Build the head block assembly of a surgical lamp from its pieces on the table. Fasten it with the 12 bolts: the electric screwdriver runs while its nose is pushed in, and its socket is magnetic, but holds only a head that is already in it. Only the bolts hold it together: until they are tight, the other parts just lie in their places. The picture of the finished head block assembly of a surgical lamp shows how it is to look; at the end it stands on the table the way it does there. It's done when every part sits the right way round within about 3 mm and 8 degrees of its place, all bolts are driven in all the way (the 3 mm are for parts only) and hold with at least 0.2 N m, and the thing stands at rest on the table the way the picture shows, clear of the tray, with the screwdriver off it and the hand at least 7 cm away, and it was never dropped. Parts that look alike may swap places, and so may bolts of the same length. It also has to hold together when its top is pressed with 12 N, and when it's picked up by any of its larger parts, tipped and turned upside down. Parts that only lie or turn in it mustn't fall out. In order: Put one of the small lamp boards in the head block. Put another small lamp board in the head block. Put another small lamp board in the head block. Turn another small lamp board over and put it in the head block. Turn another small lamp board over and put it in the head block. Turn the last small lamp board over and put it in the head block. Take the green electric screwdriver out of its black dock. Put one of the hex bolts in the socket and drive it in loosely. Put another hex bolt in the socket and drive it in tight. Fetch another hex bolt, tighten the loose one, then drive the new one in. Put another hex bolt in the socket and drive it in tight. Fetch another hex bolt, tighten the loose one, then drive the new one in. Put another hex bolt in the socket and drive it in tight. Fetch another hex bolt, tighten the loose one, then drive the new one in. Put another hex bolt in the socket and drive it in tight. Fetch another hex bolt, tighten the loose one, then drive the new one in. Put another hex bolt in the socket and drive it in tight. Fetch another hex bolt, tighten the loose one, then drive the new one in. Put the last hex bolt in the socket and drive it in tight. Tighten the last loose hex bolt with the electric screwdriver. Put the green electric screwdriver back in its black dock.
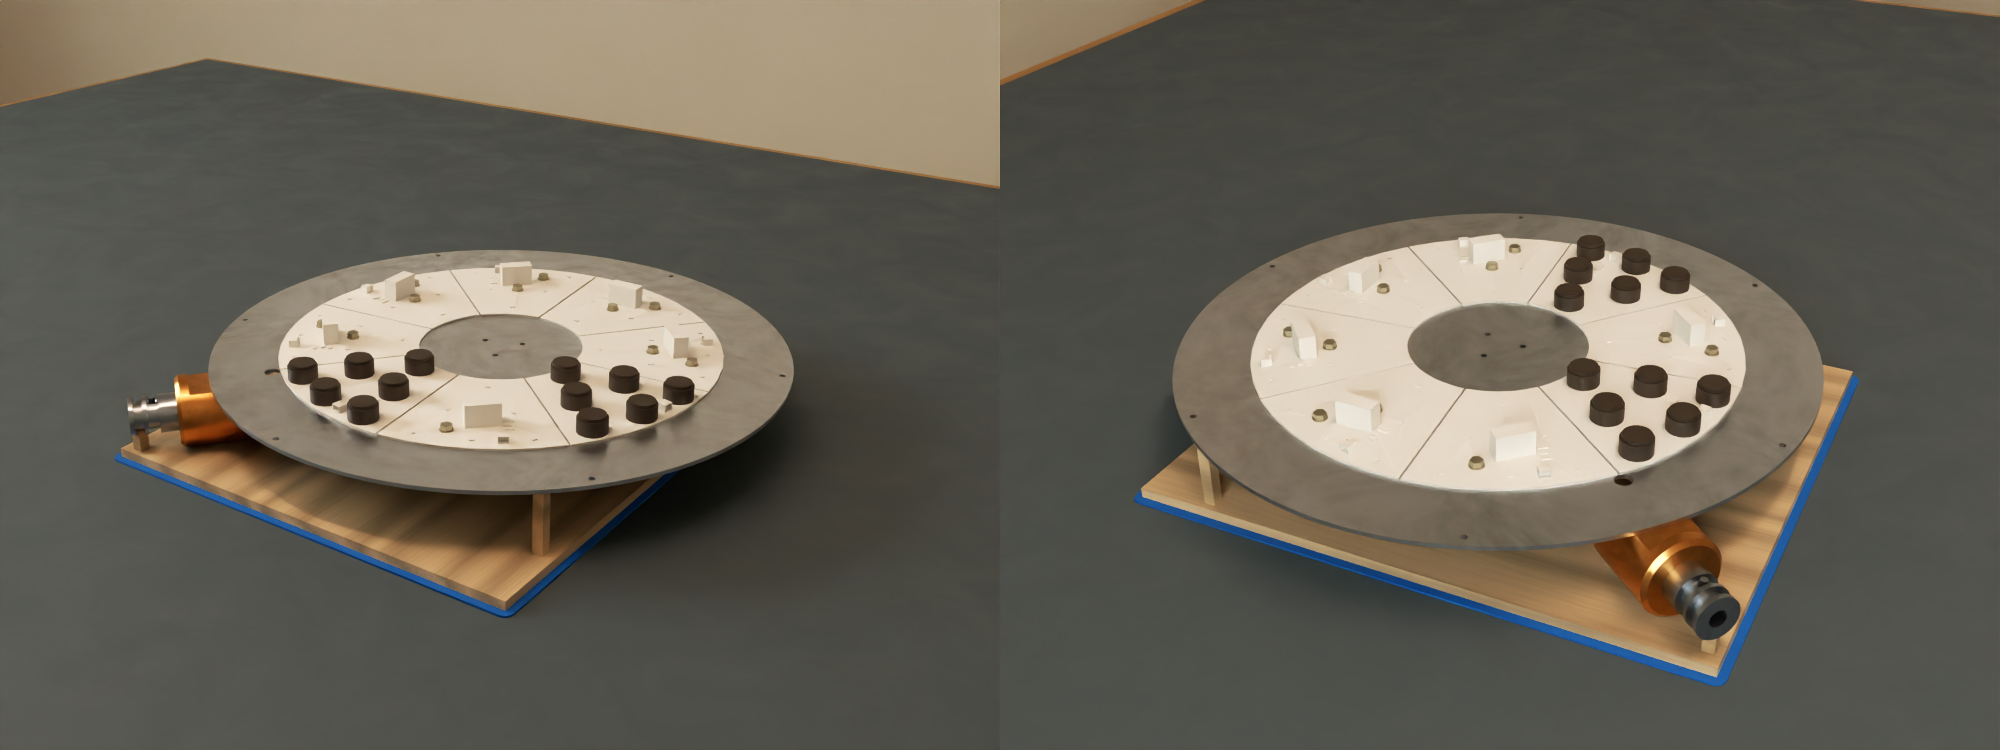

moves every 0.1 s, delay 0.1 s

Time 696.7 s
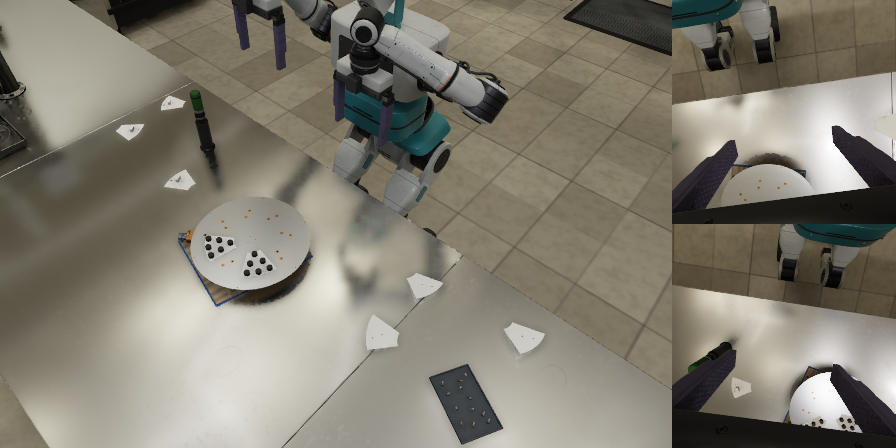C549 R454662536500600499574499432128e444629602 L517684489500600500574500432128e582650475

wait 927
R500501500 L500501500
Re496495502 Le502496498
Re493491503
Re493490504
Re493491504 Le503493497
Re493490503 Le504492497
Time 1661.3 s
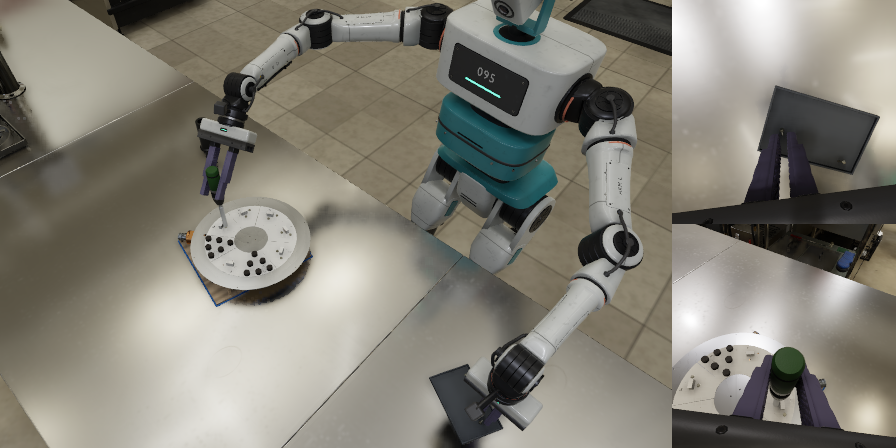C549 R427705452473571435408500539030e488653557 L580747338505600507431499572010e629670386

hold
hold
hold
hold
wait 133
L500501500499501501500
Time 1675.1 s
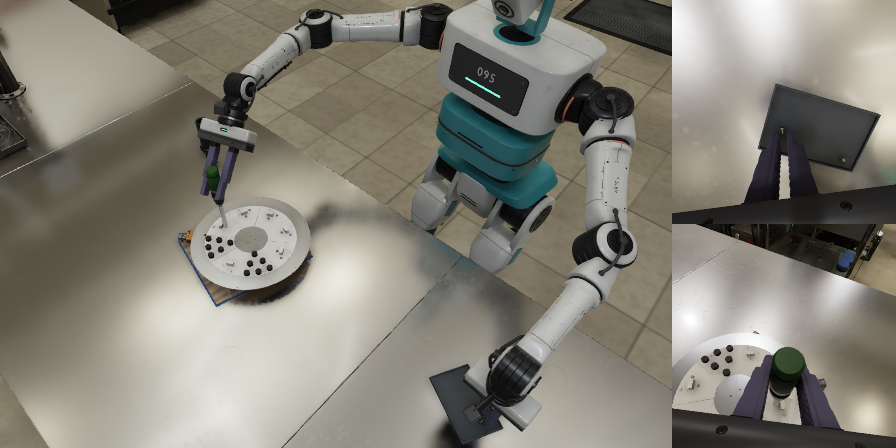C549 R427705452473571435408500539030e488653557 L580747338507599508431499572010e626669387

R500501501 L500504499498502502500
R500502501 L501507499498502502500
R499502500 L501507500
L500505500499500501490
R501501500
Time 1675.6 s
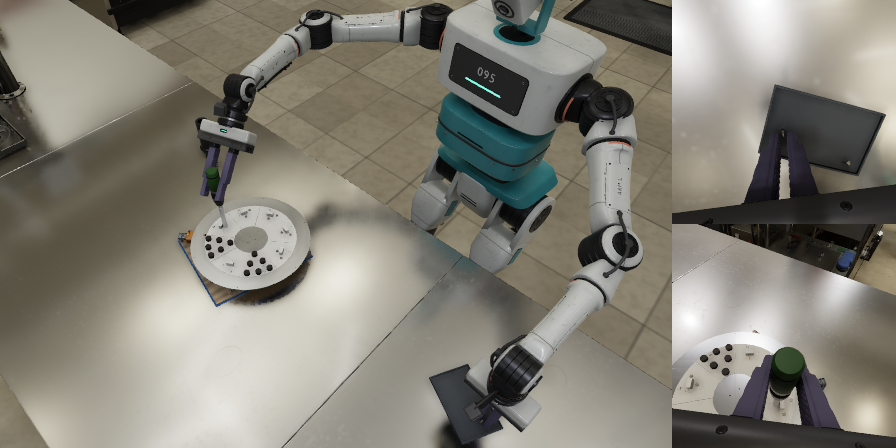C549 R426706452473571435408500539030e488654557 L580750337505600505432500574010e629671387

L500501500500500500500
R500501501
R499501501
R500502500 L501501500
R500503499
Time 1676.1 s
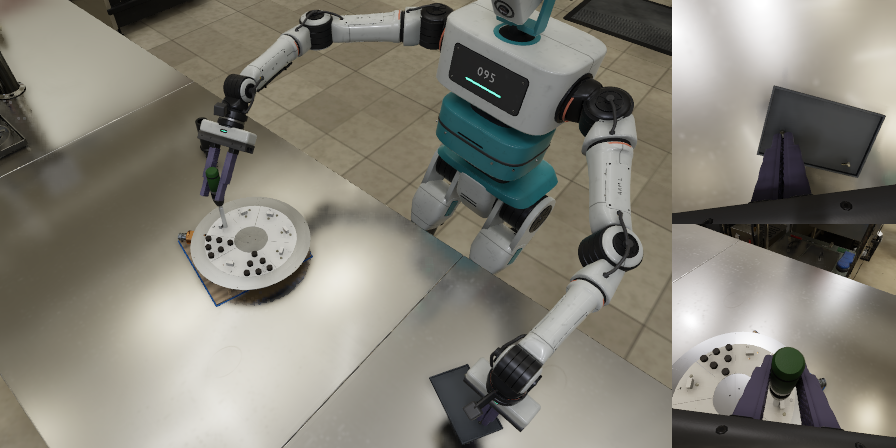C549 R426706452473570435408500539030e488654557 L580750337505600505432500574002e629671387

R500505499
R500506500
R500506500
R500508500
hold
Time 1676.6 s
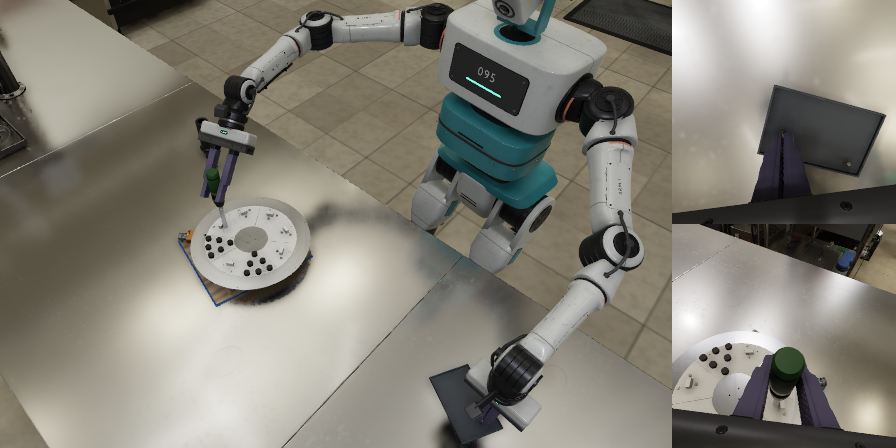C549 R426707452473571435408500539030e488654557 L580750337504600505432500574002e629671387

hold
hold
hold
R501506500
hold
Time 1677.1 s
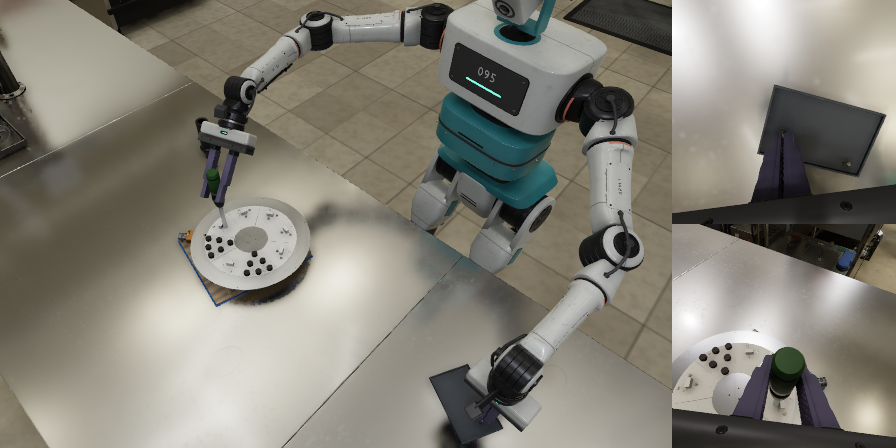C549 R426708452473571435408500539030e488654557 L580750337504600505432500574002e629671387

R500506500
hold
hold
R500506500
hold
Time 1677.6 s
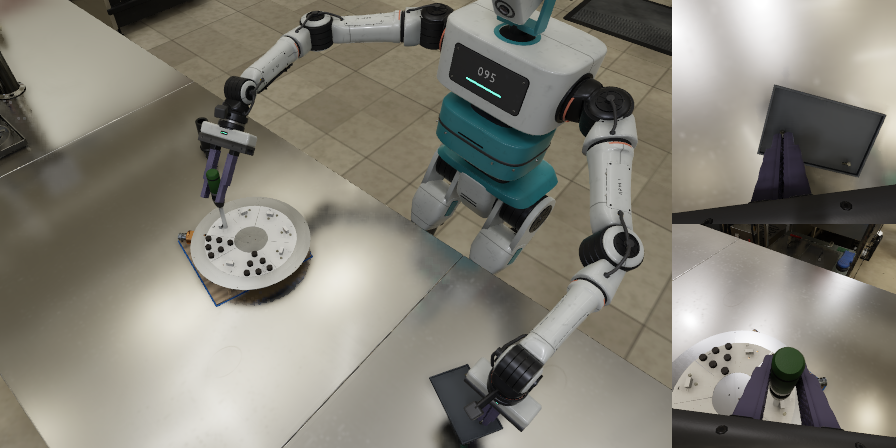C549 R426708452473571435408500539030e488655557 L580750337504600505432500574002e629671387

hold
R500506500
hold
hold
hold
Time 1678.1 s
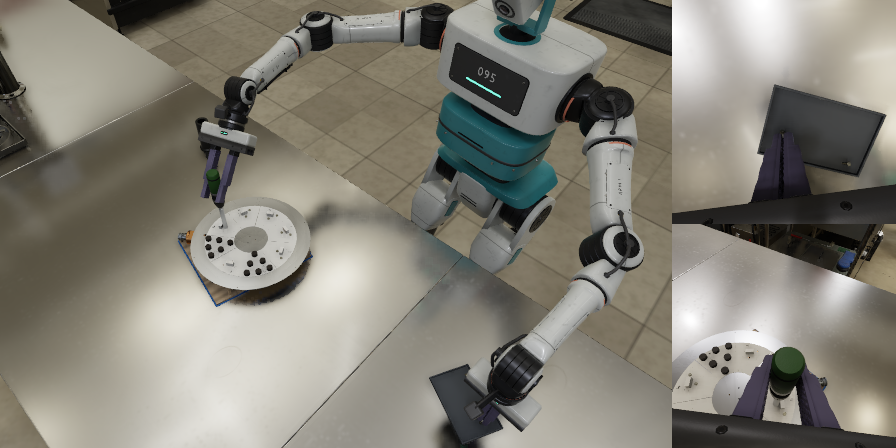C549 R426708452473571435408500538030e488655557 L580750337504600505432500574002e629671387

hold
hold
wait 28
L500499500
L500492500
L498484501
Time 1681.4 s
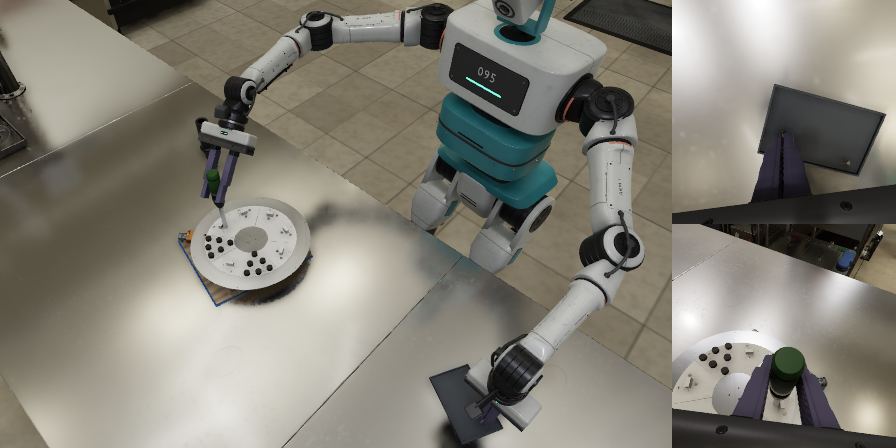C549 R426708452473571435408500539030e488655557 L580749338505600505432500574002e629671387

L491480506500503503500
L482480512500506507500
L475486518500509510500
L469492522500511512500
L466495525501512514500
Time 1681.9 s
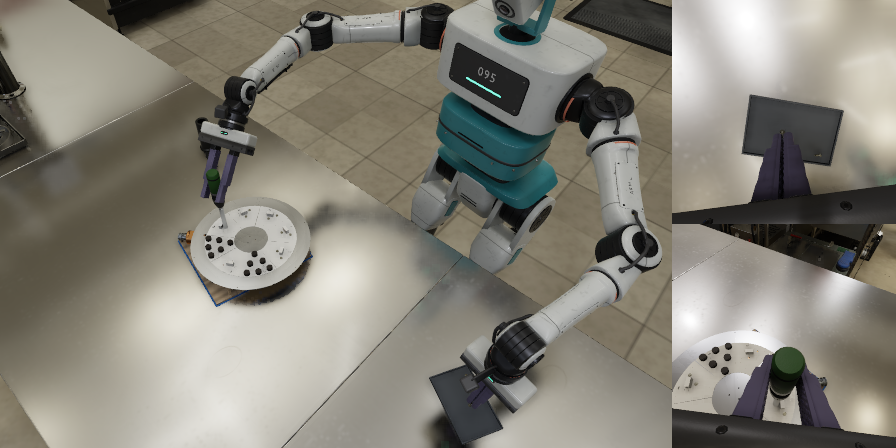C549 R426708452473571435408500539030e488655557 L572740344493600504441493581002e636669385

L465495526501512515500
L466495527500512514500
L466495527500512514500
L466496527500512515500
L465496527500513515500
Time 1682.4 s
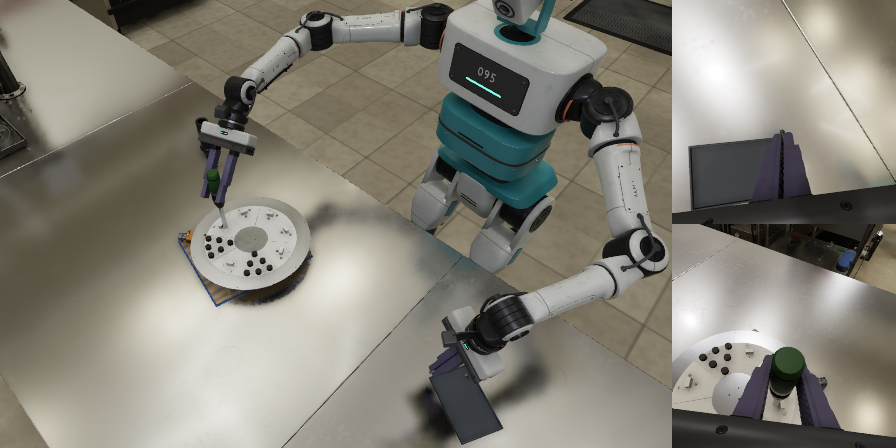C549 R426708452473571435408500539030e488655557 L553737359468594509465480592002e641673386

L465495527500513514500
R500505500 L466495528500512514500
R500498500 L467495528500512514500
R501489499 L466495528500512515500
R503476498 L466494527499512515500
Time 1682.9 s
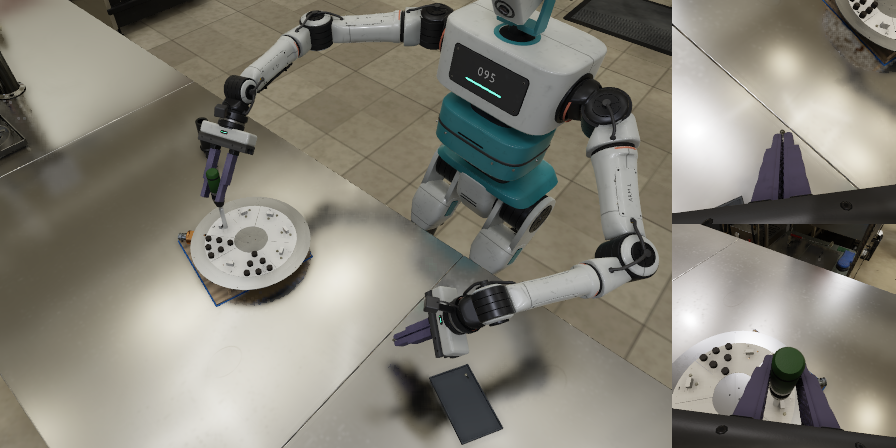C549 R426707452473571435408500539030e488654557 L534734375447583519495475597002e641679388

R508462495 L467492529499512515500
R521468487500501500500 L468492529500512514500
R532479478 L468494528500513514500
R538484474500501500500e500485493 L468494527500512515500
R541485474500501500500 L469493528500512515500
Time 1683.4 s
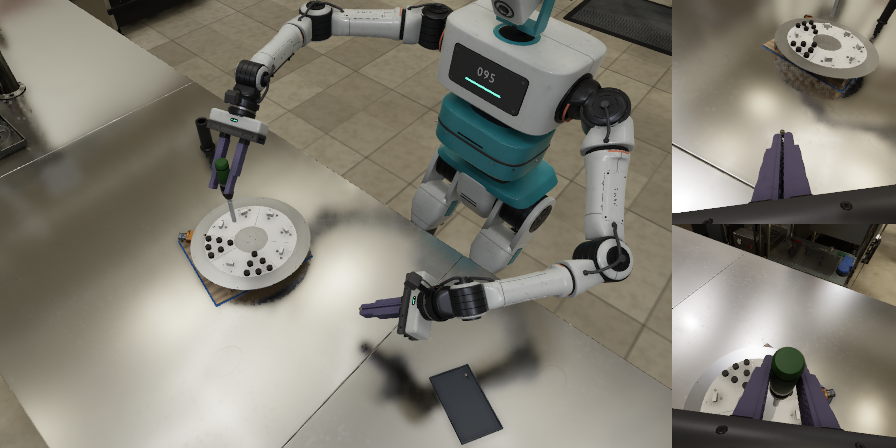C549 R437693444472571435408500540030e488648557 L516730391433566533525478594002e634685392

R541486473500501500500 L470493529499512514500
R540487473500502499500 L469493528499512514500
R541487473 L469495528499512514500
R541486473500501500500 L470494529499512514500e468504519
R540486474500501500500 L471493528500511514500
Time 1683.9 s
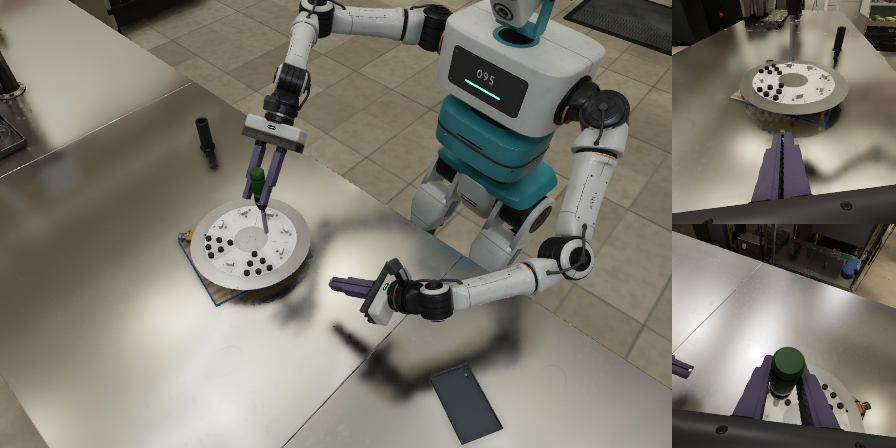C549 R459685429470571436410500543030e488641549 L499727407427547550551489585002e620693399

R540487475500502500500 L472494525500510513500
R539488474 L479497519499508510500
R537488475500501500500 L487497513499506506500
R530494481500501500500 L494498506499503503500
R521502487
